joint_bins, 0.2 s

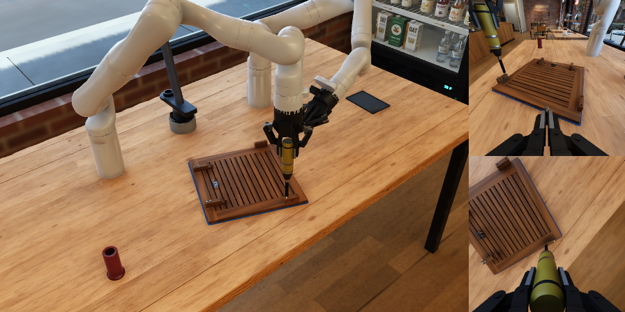R joints 25 46 -17 57 12 78 -92, 570 -2 974, 0 2 -100, 80 60 2, 33. L joints -67 75 -64 118 6 37 103, 398 228 864, 0 -88 -47, -100 -1 0, 2. Camera 1337 -752 1770, -64 47 -61, 62 79 -4

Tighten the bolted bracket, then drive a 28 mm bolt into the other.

128 128 128 128 128 128 128 69 128 128 128 128 128 128 128 6
